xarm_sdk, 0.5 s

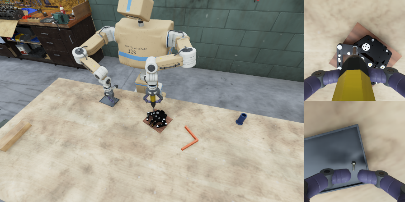R 364 -182 20, 0 0 -100, 47 89 0, 8, tips 0 -13 130, 0 12 131. L 396 184 148, 0 -1 -100, -26 97 -1, 28, tips 0 23 129, 0 -22 129. Base. Camera 1049 408 916, -64 -23 -73, -29 96 -5
right.set_servo_cartesian([364.4, -182.4, 19.6, 180.0, 0.0, 152.3])
right.set_gripper_position(51)
right.move_thumb(0.0, -12.6, 129.8)
right.move_index(0.0, 11.7, 130.7)
left.set_servo_cartesian([395.6, 183.6, 147.8, -179.3, -0.1, -165.0])
left.set_gripper_position(190)
left.move_thumb(0.0, 22.8, 128.8)
left.move_index(0.0, -21.9, 129.4)
base.move(0.0, 0.0, 0.0)

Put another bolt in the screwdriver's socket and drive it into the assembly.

right.set_servo_cartesian([364.6, -182.3, 19.5, 180.0, 0.0, 152.3])
right.move_thumb(0.0, -11.7, 130.0)
right.move_index(0.0, 11.2, 130.8)
left.set_servo_cartesian([395.7, 183.6, 145.8, -179.2, -0.1, -165.1])
left.set_gripper_position(91)
left.move_thumb(0.0, 7.6, 121.3)
left.move_index(0.0, 2.2, 116.4)
base.move(0.0, -0.2, 0.0)
